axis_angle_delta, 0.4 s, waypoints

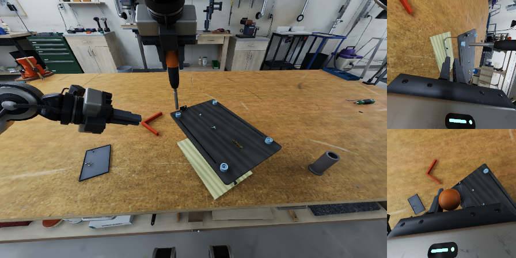R 507 41 345, 49 3 -87, 7 -100 0, 34. L 428 157 215, 41 -72 -55, -6 -63 78, 8. Base. Head -2 42. Camera 124 -3 449, 74 -3 -67, -3 -100 0

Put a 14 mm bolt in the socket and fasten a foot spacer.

right position: 0.0 0.0 0.1; gripper: 2.5
left position: 0.8 9.3 -0.5; rotation: 0.03 0.80 0.61 37.7; gripper: 0.9
base: 0.0 0.0 0.0
head: -0.1 0.0
